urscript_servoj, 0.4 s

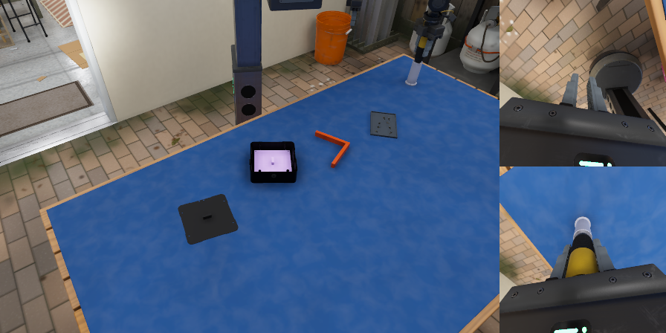R joints 88 -6 -126 56 -58 17 -43, 603 -51 149, 0 0 -100, 34 -94 0, 36. L joints 89 41 -126 115 -57 -15 -40, 418 300 134, 0 0 -100, -33 -94 0, 17. Torso joints 847. Base. Camera -192 -1403 873, 4 71 -70, 100 -7 -2
servoj([1.5334, -0.0976, -2.2029, 0.9762, -1.0074, 0.2980, -0.7437]) # right
rq_move(172) # right
servoj([1.5520, 0.7134, -2.1910, 2.0006, -0.9901, -0.2646, -0.6945]) # left
rq_move(216) # left
set_torso([0.847])
set_base([0.000, 0.000, 0.0000])

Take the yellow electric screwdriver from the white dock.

servoj([1.5407, -0.0933, -2.1968, 0.9926, -1.0129, 0.2915, -0.7356]) # right
rq_move(255) # right
servoj([1.5524, 0.7127, -2.1910, 2.0023, -0.9913, -0.2655, -0.6922]) # left
set_base([0.000, 0.000, -0.0005])
